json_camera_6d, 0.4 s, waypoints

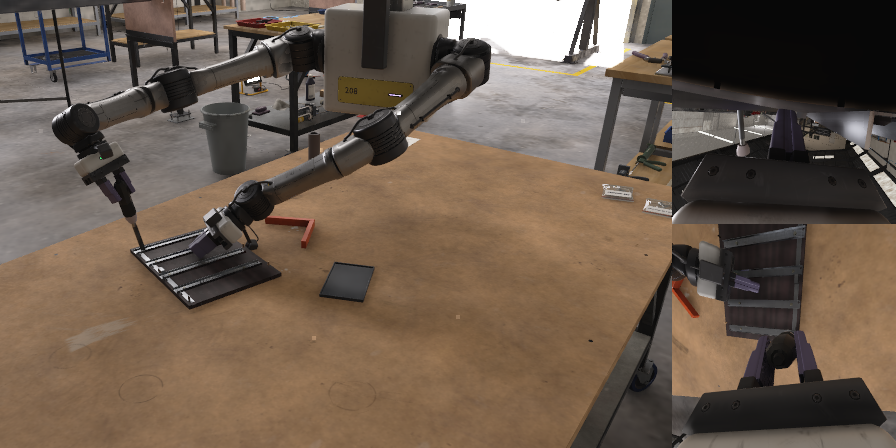R -477 -68 1368, 47 84 26, -62 52 -59, 27. L -321 59 1431, -75 66 -5, 40 39 -83, 0. Base. Camera 705, 2 -90 -43
{"right": {"position": [-0.477, -0.068, 1.368], "rotation": [0.627, -0.120, -0.769, -0.618, 0.525, -0.586], "gripper": 0.027}, "left": {"position": [-0.321, 0.059, 1.431], "rotation": [0.525, 0.644, 0.557, 0.398, 0.393, -0.829], "gripper": 0.000}, "base": [0.000, 0.000, 0.000]}

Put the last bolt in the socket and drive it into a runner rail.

{"right": {"position": [-0.476, -0.068, 1.371], "rotation": [0.630, -0.115, -0.768, -0.618, 0.526, -0.585], "gripper": 0.000}, "left": {"position": [-0.316, 0.072, 1.442], "rotation": [0.540, 0.628, 0.560, 0.400, 0.395, -0.827], "gripper": 0.000}, "base": [0.000, 0.000, 0.000]}
